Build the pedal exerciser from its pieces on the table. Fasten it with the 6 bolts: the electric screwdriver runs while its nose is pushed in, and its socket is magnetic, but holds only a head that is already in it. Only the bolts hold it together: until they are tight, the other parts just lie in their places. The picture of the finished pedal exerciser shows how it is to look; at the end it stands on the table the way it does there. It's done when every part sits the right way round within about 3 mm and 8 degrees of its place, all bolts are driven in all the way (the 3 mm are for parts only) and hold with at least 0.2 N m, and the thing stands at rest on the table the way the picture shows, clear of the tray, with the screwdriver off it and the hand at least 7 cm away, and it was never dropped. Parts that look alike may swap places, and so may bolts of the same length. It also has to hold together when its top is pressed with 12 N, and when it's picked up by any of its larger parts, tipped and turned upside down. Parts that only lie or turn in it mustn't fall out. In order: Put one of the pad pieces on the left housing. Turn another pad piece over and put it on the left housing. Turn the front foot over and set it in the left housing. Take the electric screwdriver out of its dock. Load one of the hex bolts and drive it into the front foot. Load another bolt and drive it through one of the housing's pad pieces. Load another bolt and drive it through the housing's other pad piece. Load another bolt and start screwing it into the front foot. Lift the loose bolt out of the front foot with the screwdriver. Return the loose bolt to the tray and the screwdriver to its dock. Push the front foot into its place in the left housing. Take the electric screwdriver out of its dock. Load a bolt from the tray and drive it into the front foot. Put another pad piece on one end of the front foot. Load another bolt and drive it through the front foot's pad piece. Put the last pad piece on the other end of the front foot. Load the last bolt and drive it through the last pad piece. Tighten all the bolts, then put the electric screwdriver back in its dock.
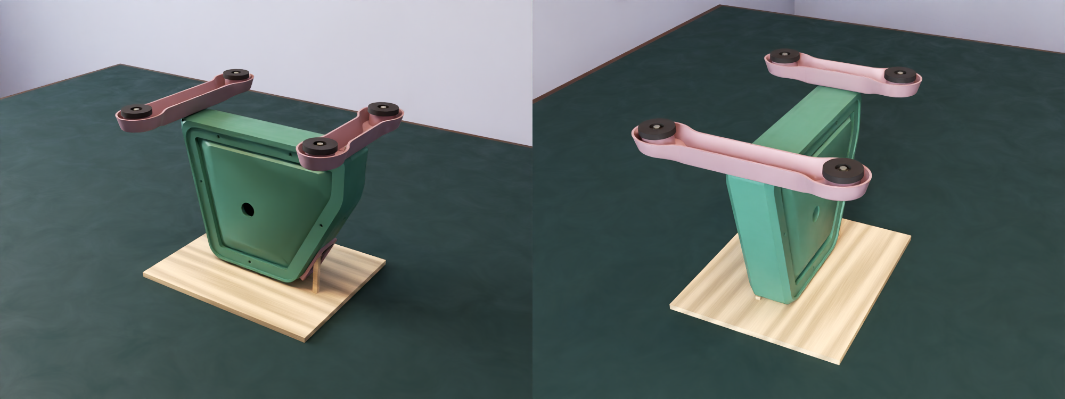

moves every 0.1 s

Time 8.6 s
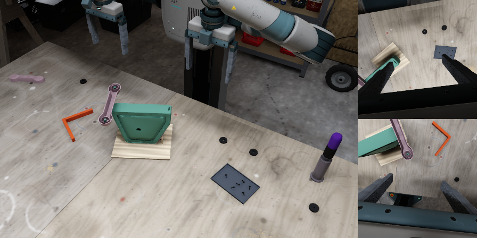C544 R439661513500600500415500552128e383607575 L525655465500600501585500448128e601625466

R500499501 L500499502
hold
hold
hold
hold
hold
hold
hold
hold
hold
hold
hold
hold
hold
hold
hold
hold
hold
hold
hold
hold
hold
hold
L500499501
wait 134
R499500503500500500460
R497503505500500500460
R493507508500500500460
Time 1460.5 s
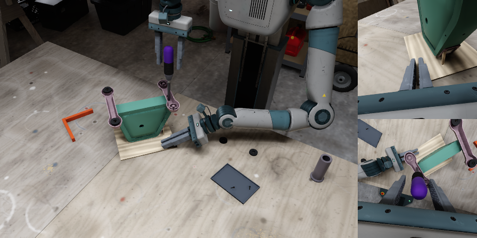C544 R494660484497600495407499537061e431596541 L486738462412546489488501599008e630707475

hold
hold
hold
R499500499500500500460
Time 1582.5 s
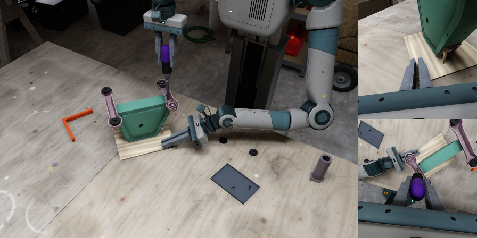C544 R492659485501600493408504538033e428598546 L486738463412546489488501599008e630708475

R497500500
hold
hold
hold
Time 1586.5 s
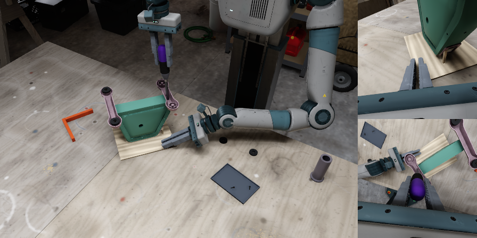C544 R489659485507599492408509538033e425600551 L487738463412546489488501599008e630707475

R492503502
R491503502502500498500
R489504502502500497500
R488504502
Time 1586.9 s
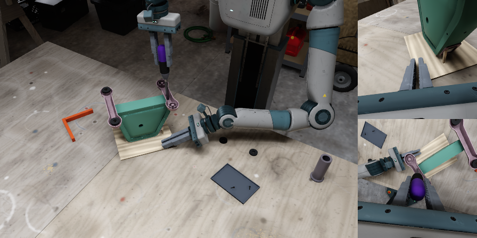C544 R489659485507599492408510538033e425600552 L487738463412546489488501599008e630707475

R487504502
R487504502
hold
hold
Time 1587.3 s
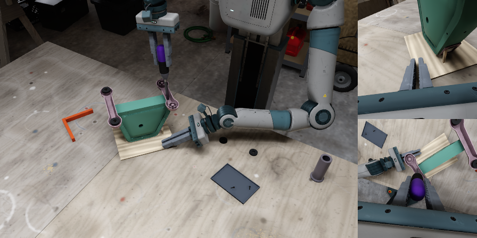C544 R489659485509599492408511537033e425600553 L487738463412546489488501599008e630707475

hold
hold
hold
hold
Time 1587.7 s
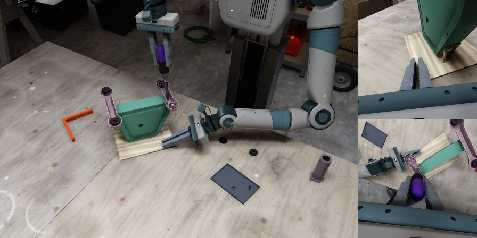C544 R488659485509599492408511538033e425601553 L487738463412546489488501599008e630707475

hold
hold
hold
hold
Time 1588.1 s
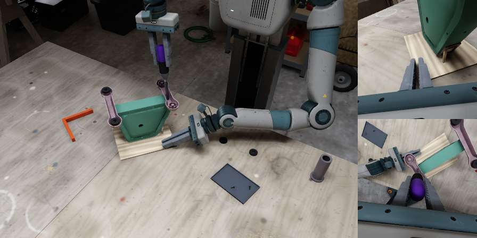C544 R488659485509599492408511537033e425601553 L487738463412546489488501599008e630707475

R489504502502501499500
R488505502502501498500
R488505503
R487505503502500497500
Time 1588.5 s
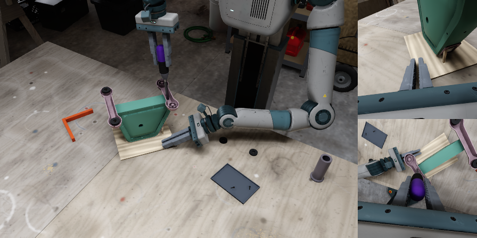C544 R488659485509599492408511538033e424601553 L487738463412546489488501599008e630707475

R486505504
R487505504502500498500
hold
hold
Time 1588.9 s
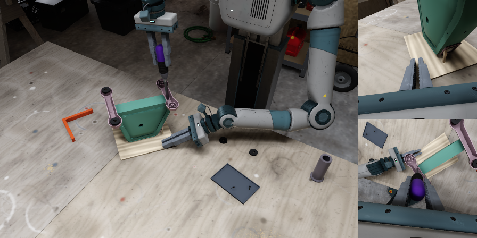C544 R488659485510599492408513538033e424601554 L487738463412546489488501599008e630707475

hold
hold
hold
hold
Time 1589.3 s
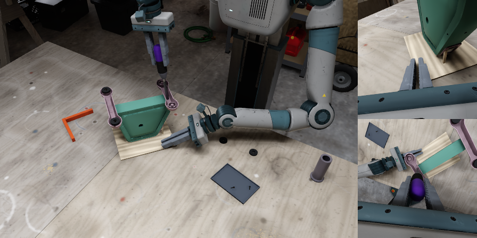C544 R487660486514599491409516538033e423602556 L486738463412546489488501599008e630707475

hold
R492504501
hold
hold
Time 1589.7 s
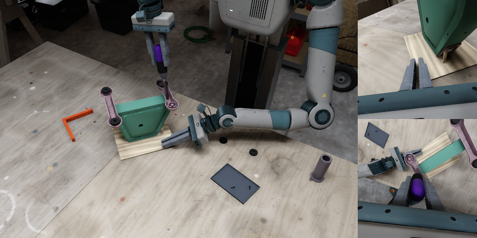C544 R487660486513599492409515538033e423602556 L486738463412546489488501599008e630707475

hold
R492505501502500500500
R492504502501500498500
R492504502
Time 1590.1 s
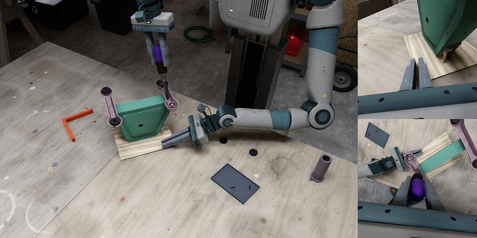C544 R486660486514599491409516538033e423603557 L486738463412546489488501599008e630707475

R492503502501500498500
R492504501
hold
R493504501
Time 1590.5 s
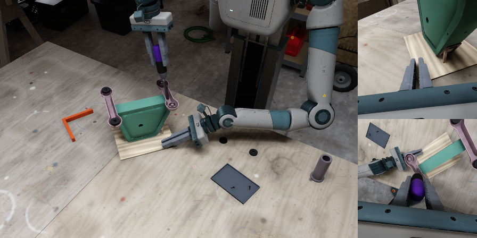C544 R486660486515598491409517537033e423603557 L487738463412546489488501599008e630707475

hold
hold
hold
hold
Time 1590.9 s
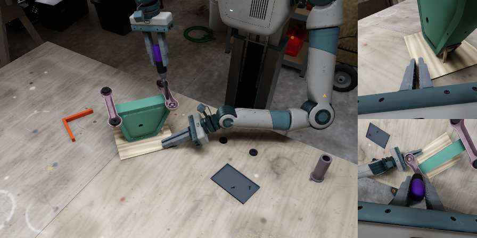C544 R486660486515598491409517537033e423603558 L487738463412546489488501599008e630707475

hold
hold
hold
hold
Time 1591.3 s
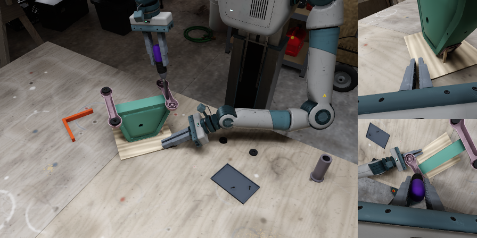C544 R486660486515598491409517537033e422603558 L487738463412546489488501599008e630707475

hold
R493504502501500497500
R491504503
R490505504501500496500
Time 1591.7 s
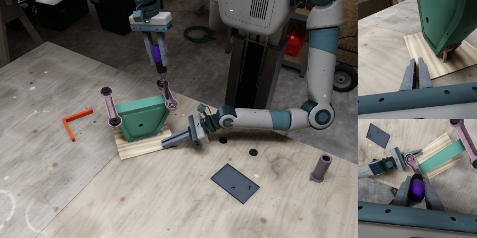C544 R486660486515598490409518538033e422603558 L487738463412546489488501599008e630707475

R490505504
hold
hold
hold
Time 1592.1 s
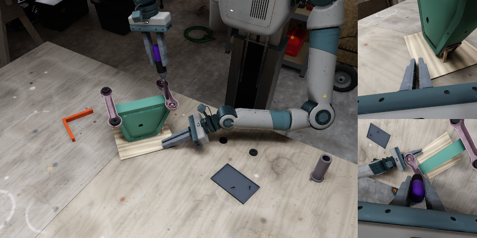C544 R485660486516598491409519538033e422604559 L487738462412545489488501599008e630707475

hold
hold
R491505503
hold
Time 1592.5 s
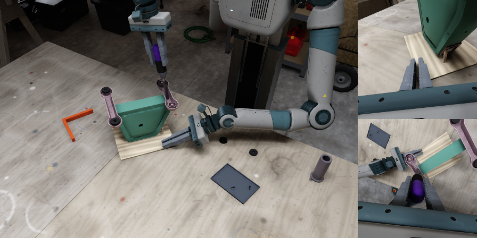C544 R485660486516598490409519538033e422604559 L487738462412546489488501599008e630707475

hold
hold
hold
hold
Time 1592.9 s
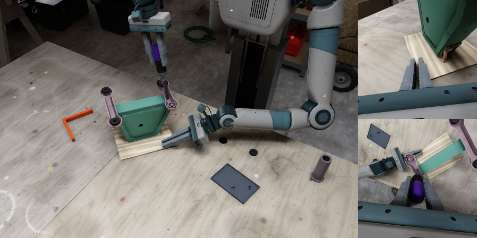C544 R485660486516598490409519538032e422604559 L487738462412546489488501599008e630707475

R491504504502499498500
R490505504502499497500
hold
R489505504
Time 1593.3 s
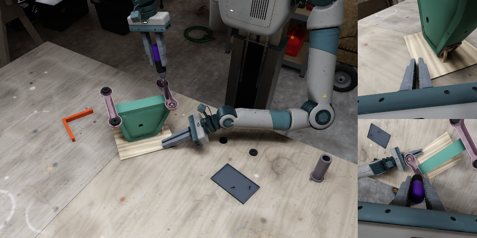C544 R485660486517598490409520538033e422604560 L487738463412546489488501599008e630707475

R489505504
hold
hold
hold
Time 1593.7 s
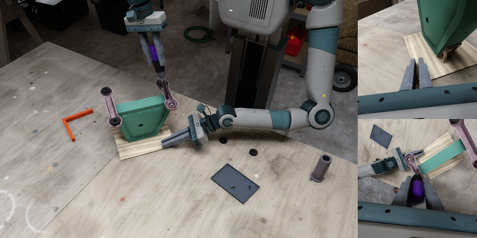C544 R484660486521597489410523537033e421606562 L486738463412546489488501599008e630707475

hold
hold
hold
hold
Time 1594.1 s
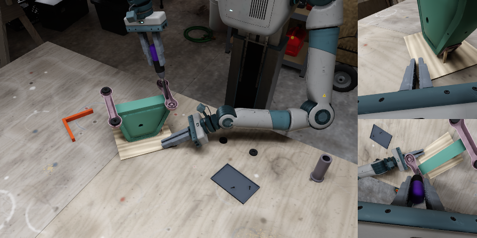C544 R484660486521597489410523537032e421606562 L486738463412546489488501599008e630707475

R495505503
R495504503
hold
R495505503
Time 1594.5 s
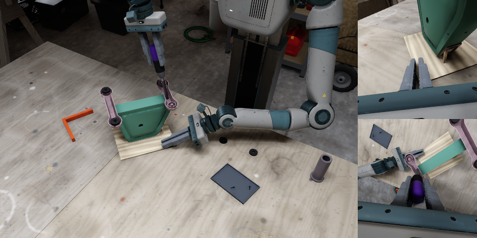C544 R484660486520597489410523537032e421605562 L486738463412546489488501599008e630707475

R494504503503499501500
R494504504501500498500
R492504504501500496500
R492504505
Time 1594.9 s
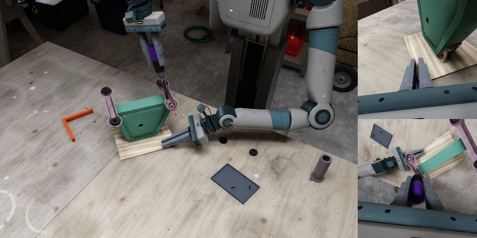C544 R483660486522597490411524538032e421606563 L486738463412546489488501599008e630707475

R491504505
R492504505501499497500
hold
hold
